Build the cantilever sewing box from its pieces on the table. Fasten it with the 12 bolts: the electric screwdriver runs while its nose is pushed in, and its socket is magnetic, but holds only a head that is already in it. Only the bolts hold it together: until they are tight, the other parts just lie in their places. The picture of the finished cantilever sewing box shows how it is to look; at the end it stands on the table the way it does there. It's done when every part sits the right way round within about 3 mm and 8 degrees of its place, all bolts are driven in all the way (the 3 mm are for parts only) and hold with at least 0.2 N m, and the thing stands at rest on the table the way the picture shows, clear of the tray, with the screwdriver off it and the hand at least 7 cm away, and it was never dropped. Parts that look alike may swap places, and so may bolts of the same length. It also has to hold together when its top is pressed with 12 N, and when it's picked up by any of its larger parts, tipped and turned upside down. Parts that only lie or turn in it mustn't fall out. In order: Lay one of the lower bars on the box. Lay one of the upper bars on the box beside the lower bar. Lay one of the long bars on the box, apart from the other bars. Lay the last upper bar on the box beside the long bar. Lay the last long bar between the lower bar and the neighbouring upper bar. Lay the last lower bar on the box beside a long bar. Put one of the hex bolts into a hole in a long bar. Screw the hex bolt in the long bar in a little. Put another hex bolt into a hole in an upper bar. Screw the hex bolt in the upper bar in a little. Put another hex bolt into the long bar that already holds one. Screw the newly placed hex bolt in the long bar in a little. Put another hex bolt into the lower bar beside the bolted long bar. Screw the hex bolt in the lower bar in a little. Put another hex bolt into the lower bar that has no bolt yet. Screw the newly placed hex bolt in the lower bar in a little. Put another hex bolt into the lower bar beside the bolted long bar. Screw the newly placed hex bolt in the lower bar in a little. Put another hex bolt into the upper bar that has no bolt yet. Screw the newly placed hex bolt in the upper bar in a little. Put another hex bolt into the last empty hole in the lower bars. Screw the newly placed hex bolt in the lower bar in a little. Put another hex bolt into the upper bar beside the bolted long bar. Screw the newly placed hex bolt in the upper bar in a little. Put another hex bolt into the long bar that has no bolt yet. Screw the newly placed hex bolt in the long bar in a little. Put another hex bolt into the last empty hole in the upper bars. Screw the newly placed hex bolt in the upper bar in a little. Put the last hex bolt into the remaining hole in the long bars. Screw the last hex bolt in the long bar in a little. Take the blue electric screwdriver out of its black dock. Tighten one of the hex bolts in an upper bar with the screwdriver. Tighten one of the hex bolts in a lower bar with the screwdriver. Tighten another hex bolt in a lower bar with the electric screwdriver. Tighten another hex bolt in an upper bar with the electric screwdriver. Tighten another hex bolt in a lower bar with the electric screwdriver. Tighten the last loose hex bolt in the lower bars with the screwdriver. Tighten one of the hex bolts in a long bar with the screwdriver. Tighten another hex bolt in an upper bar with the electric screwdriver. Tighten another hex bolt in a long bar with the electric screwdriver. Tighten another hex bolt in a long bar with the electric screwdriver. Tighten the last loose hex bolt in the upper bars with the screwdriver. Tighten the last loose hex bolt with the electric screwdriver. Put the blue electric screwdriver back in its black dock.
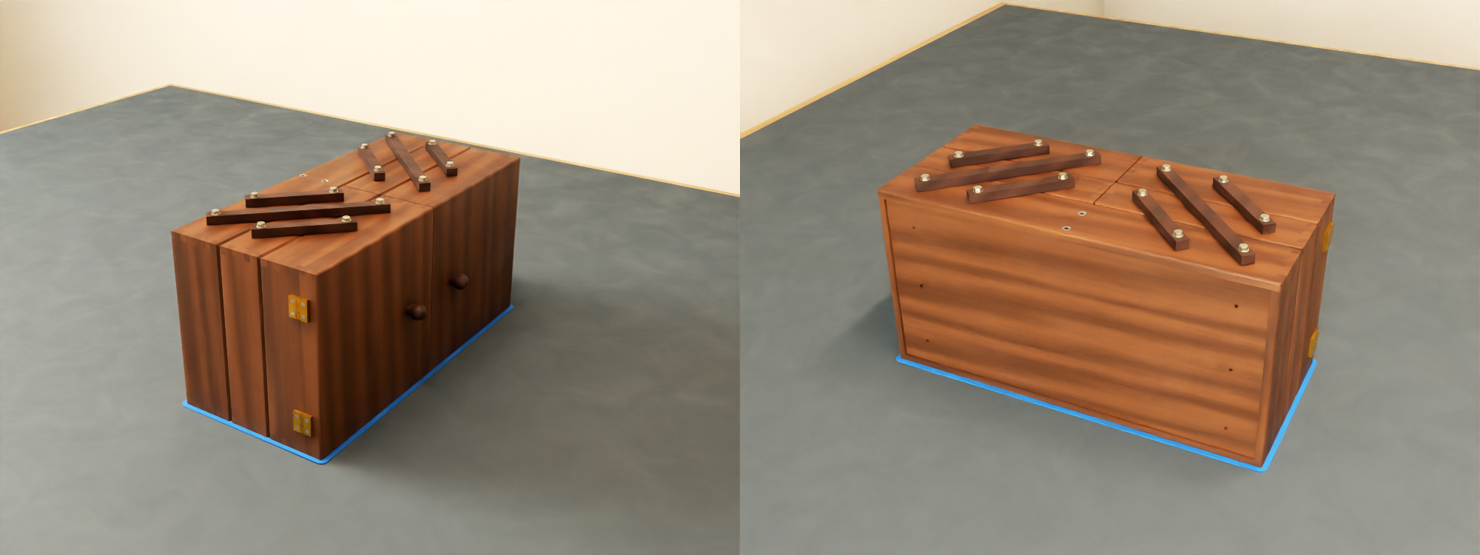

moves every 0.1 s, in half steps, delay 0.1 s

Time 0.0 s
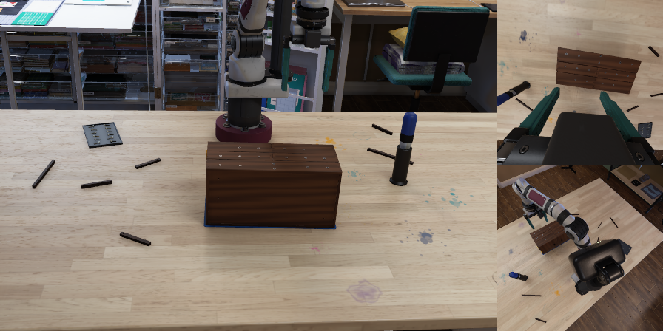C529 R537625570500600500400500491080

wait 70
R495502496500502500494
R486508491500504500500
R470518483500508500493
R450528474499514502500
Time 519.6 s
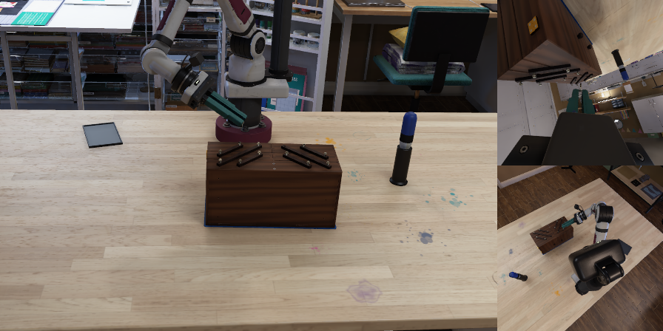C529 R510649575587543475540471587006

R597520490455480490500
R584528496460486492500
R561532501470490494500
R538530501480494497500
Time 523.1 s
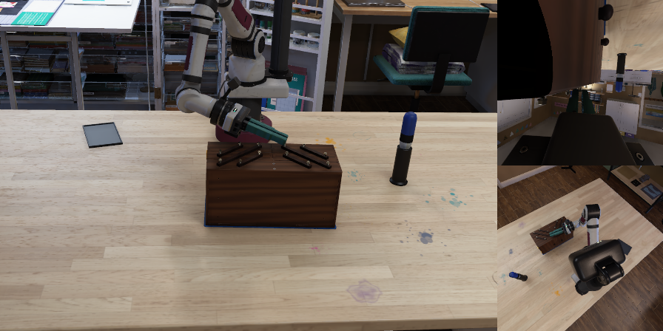C529 R529659574593528475527498596006

hold
R501504503
hold
hold
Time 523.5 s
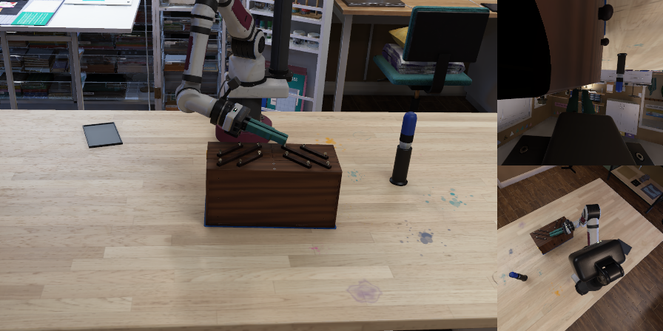C529 R529659574592528474527498596006

hold
hold
hold
R500502500
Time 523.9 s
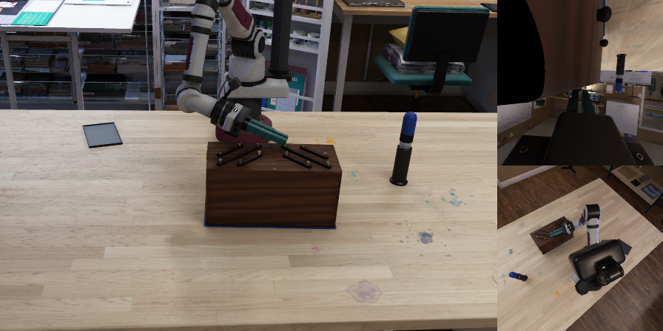C529 R529659574592529475527498596006

R500504500
R500504500
hold
hold
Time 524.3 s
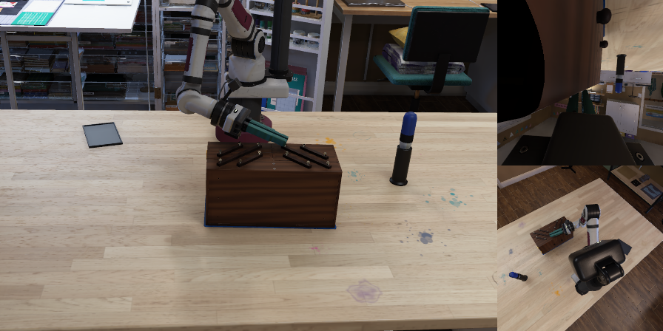C529 R529660574592528475527498596006

hold
hold
hold
R500500500500500500514
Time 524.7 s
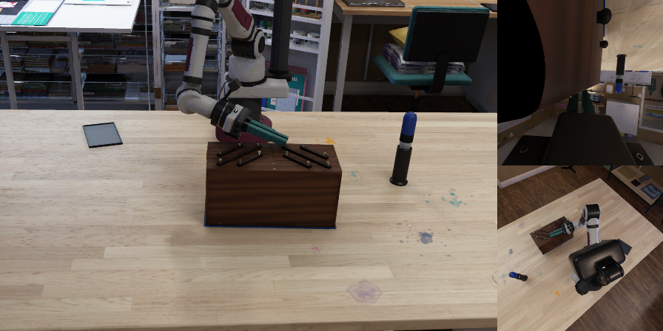C529 R529660574592528475527498596006

R500500500500500500507
hold
hold
hold
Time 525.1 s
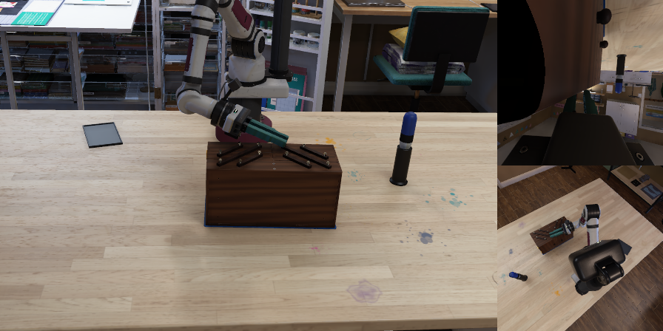C529 R529660574592528475527498596013

R500498500
R500494500497494503500
R500490500492488506505
R499488502487478512503
R501490504481466519500
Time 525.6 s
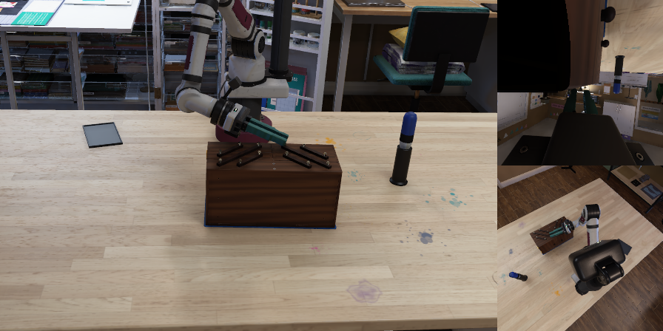C529 R529658574593530479521503598017

R501494504475458523500
R499496502472454526500
R499498502470452525500
R499500504468450525500
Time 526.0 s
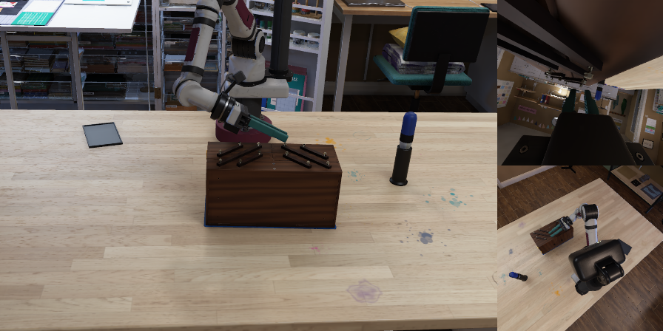C529 R529657575590543498492520598016

R501500503468448525500
R502500501469448523500
R500502500469450523500
R499502502469450523500
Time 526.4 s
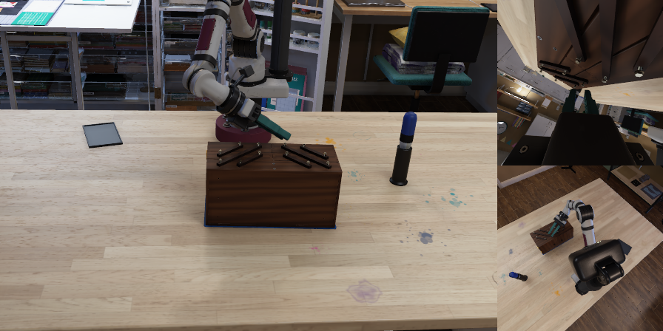C529 R529657575576562521448538577016

R499502502467448522500
R498502499467448520500
R499502497467448520500
R498504499469448521500
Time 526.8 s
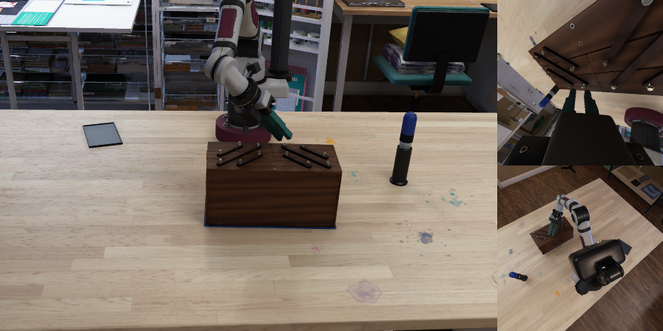C529 R529657575558577528422542546016

R500506500470448519500
R500506500468446518500
R500504500468446518500
R500504500470448519500
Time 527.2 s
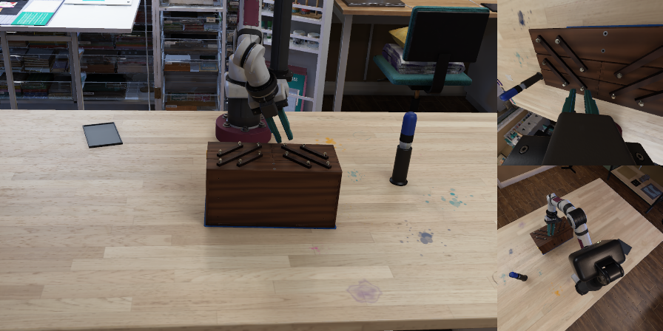C529 R529659575532591526406534496016

R498504499470448519500
R498506499470446519500
R500504500472448520500
R501504498475454517500
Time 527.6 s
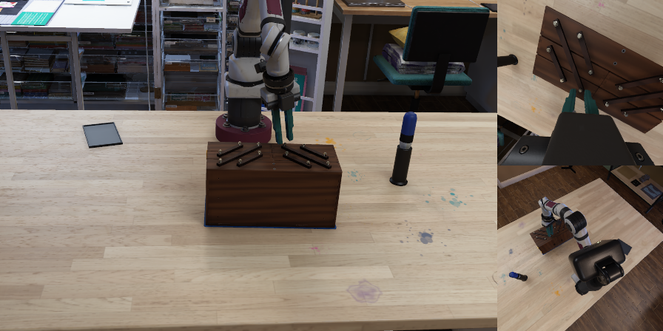C529 R528660575511599513413515454016

R501502498479464512500
R500500500486476510500
R502500501492486506500
hold
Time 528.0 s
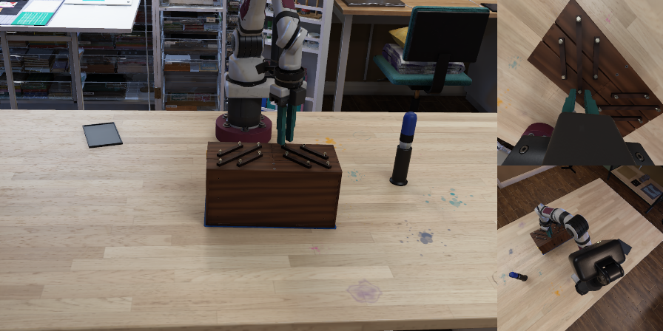C529 R529660575500600501426501433016

R500500500
hold
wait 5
R500502500
R500506500
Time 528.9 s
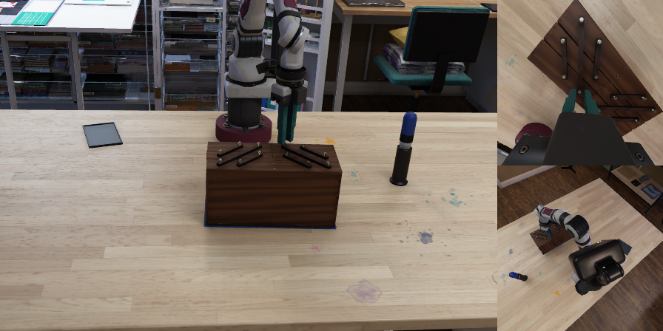C529 R529660575500600500427500432016

R500508500
hold
R500502500500500500484
hold
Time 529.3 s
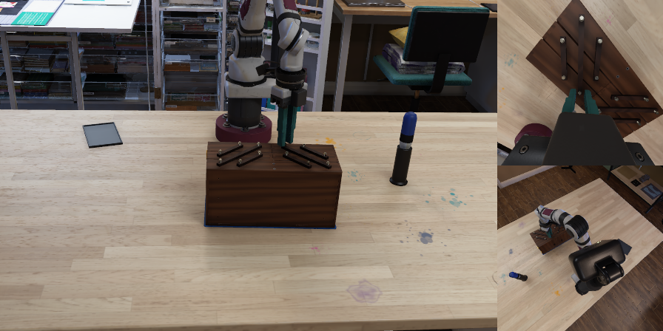C529 R529661575500600500427500432016

hold
hold
R500500500500482500507
R500500500500446500500
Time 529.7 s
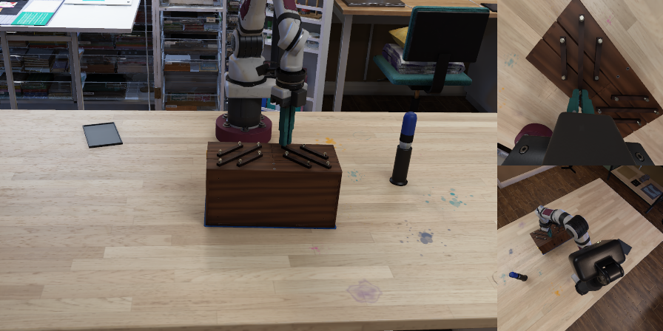C529 R529661575500600500427500431004

R500500500500418500500
R500500500499406502500
R500500500498406499500
R500500500498406499500
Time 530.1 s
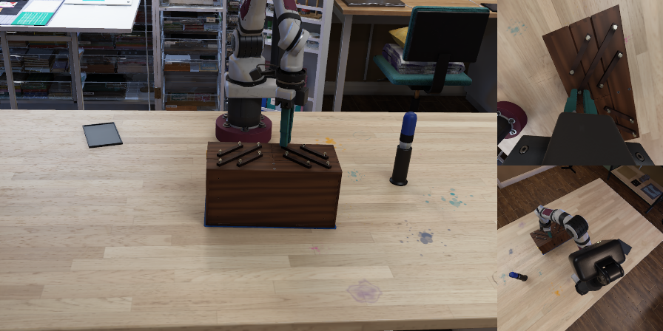C529 R528662575499600500479500402012

R500500500500424500500
R500500500500458500500
R501500498500488500488
hold
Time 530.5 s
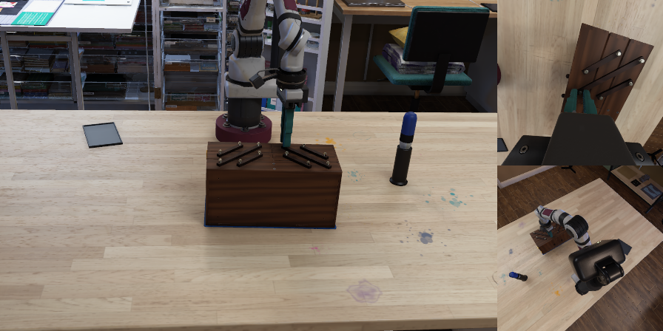C529 R528662575500600500523500403011

hold
R500500500
R500500500500482500507
R500500500500446500500
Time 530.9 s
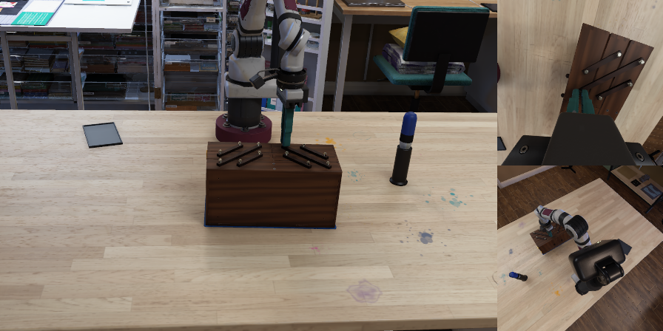C529 R528661575500600500524500403005

R500498500498418499500
R499498502498408499500
R499500502500406500500
R500500500500406500500
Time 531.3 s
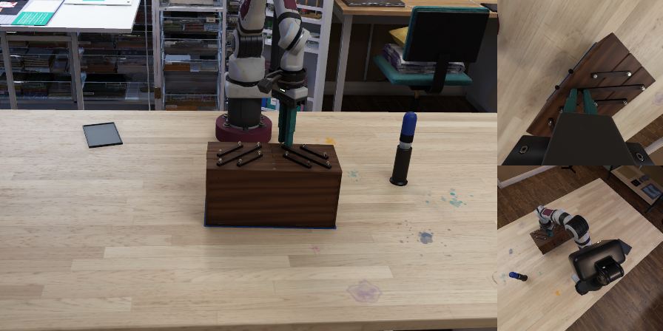C529 R528661574500600499568500426012

R500500500500422500500
R500500500500460500500
R500500500500488500488
hold
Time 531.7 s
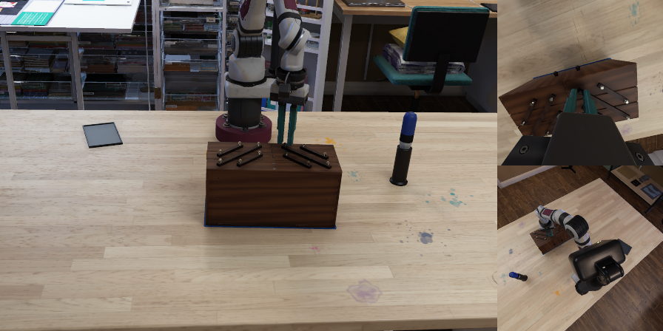C529 R528661574500600500595500470012

hold
hold
R500502500
R500504500
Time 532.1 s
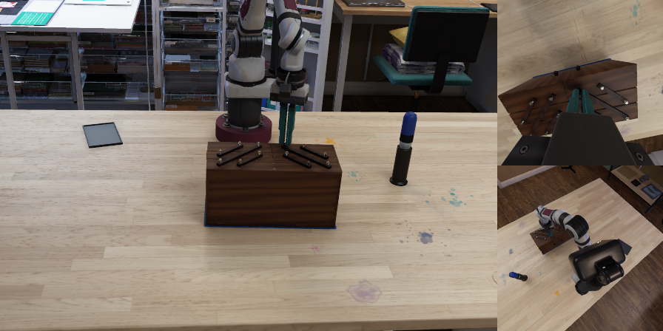C529 R528661574500600500596500471004

R500504500500522500500
R500504500500564500500
R500506500500598500500
R500506500500612500500
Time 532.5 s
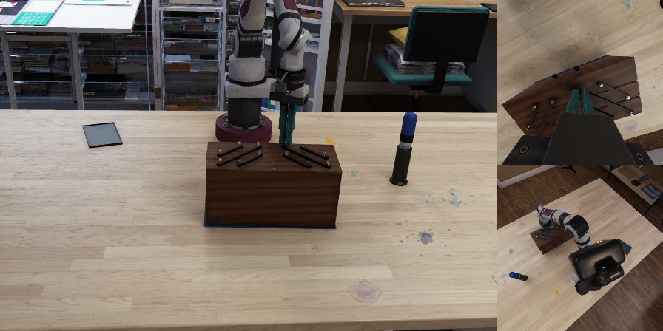C529 R528661574500600500583500444004

R500506500502616501500
R498504499502616501500
R498504499502616501500
R499506502500614500500
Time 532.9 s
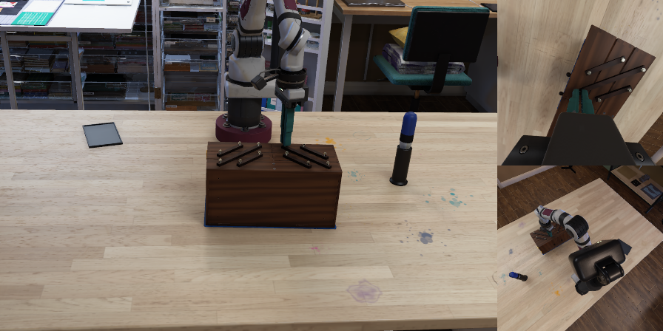C529 R528661575500600500524500403004

R499506502499614502500
R499506502502614501500
R500504500503614499500
R500504500503616499500
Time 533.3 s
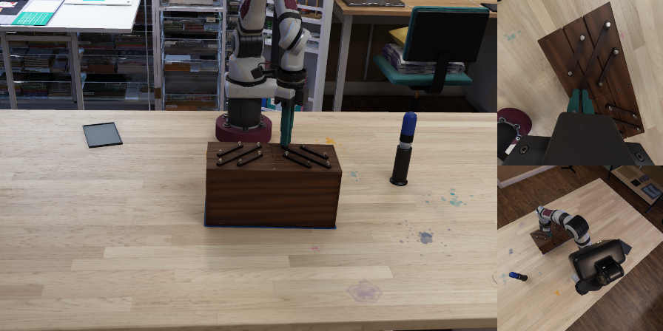C529 R529661575500600500436500423004

R500504500502616501500
R500504500500614500500
R500504500500614500500
R500504500500616500500
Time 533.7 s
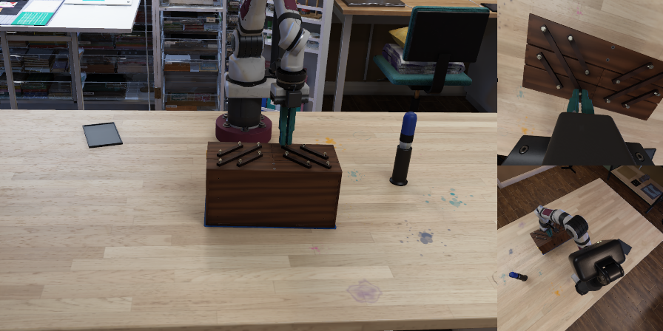C529 R529661575500600500401500486004

R499504502500616500500
R500504500500614500500
R500504500500616500500
R500504500499616502500
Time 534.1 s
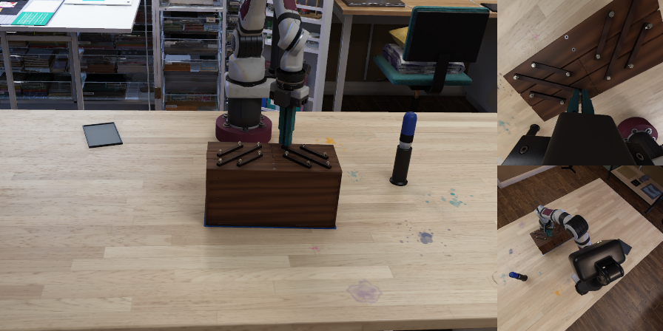C529 R529661575500600501430499572004

R500504500499614502500
R500504500499614502500
R500504500499614502500
R500504500499616502500
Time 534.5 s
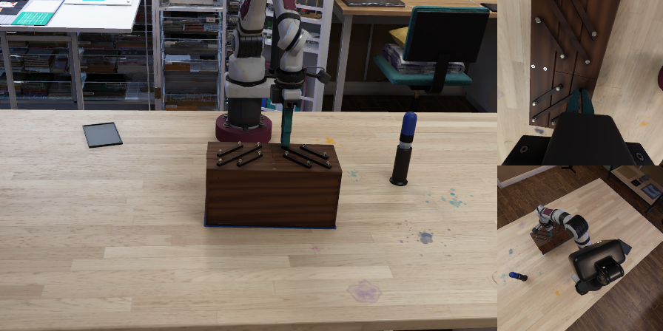C529 R529661574501600501496499600004

R500504500499614502500
R500504500499614502500
R500504500502616501500
R500504500502616501500
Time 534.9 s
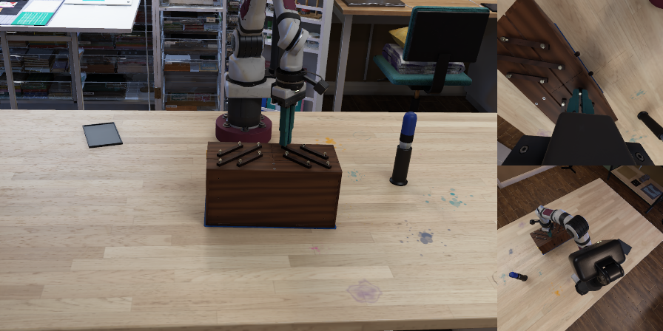C529 R529661574500600499571500570004

R498504499502594501500
R498504499499550502500
hold
hold
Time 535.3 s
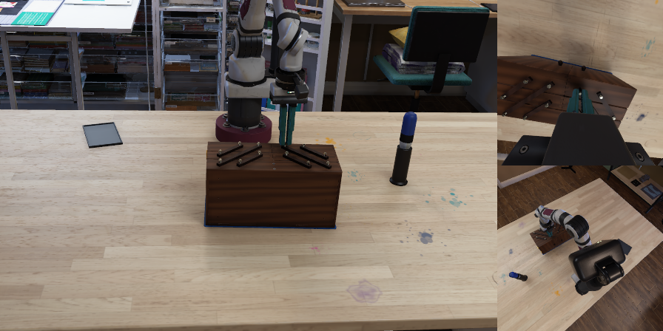C529 R529662574500600499599500514004

hold
hold
R500500500
R499496502
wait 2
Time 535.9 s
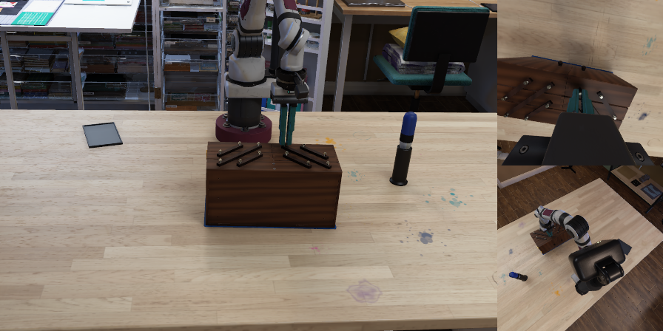C529 R529661574500600499599500514004

hold
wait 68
R500496500502500501514
R500496500502500501509
hold
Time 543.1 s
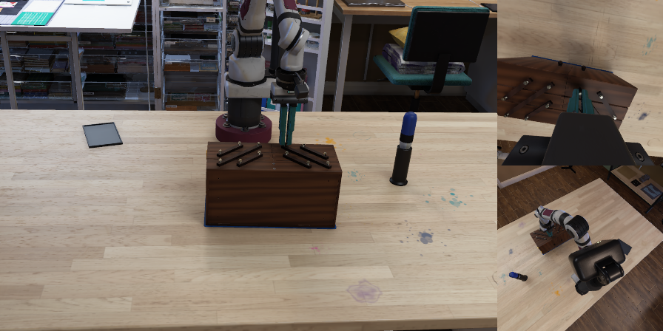C529 R529661574500600499599500514004

hold
R500498500
R502494501501498498500
R504488501501494498506
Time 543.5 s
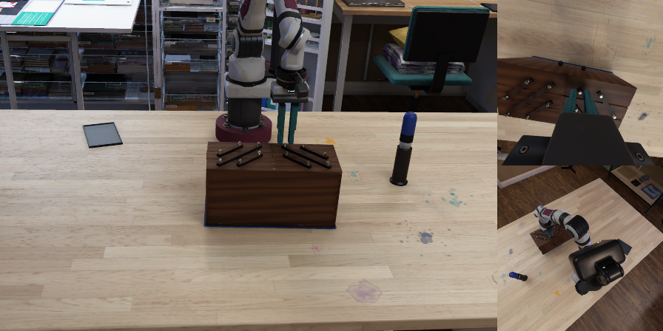C529 R529661574500600500599500514013

R512484502499482497500
R520480503498468495511
R530476506498454493500
R535476510496444492504
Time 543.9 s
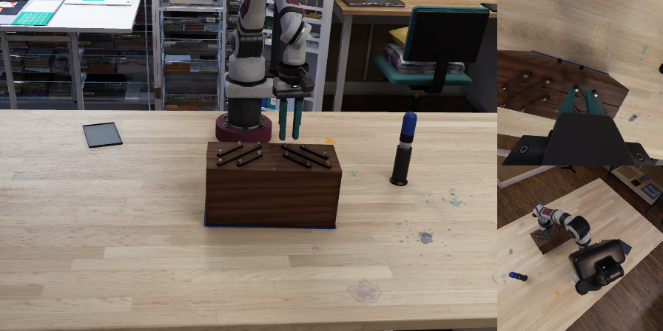C529 R532657575503600499595498531024

R541482510494438492500
R542484508494436492505
R541486510494434492500
R541488510493434491504
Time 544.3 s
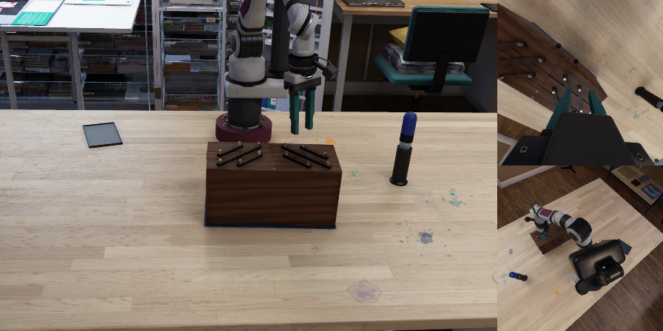C529 R539653577508600498575496566033

R541488510491436490500
R542488513491436490505
R540490512490436492500
R538492512488436492504
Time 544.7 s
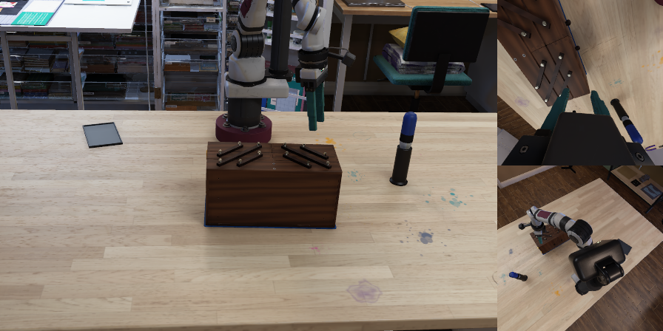C529 R548650579515599497536497593042

R538492513488436492500
R539492516486436491505
R540492514486436491500
R538492513484436492504
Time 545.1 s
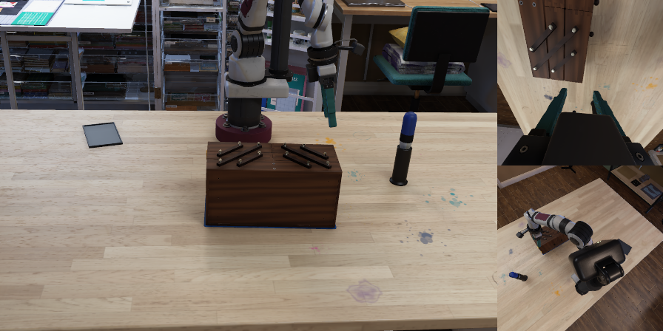C529 R557649582522598497489506599051

R537496515484436492500
R534498517482436491505
R534498517481436493500
R536496517481438493504
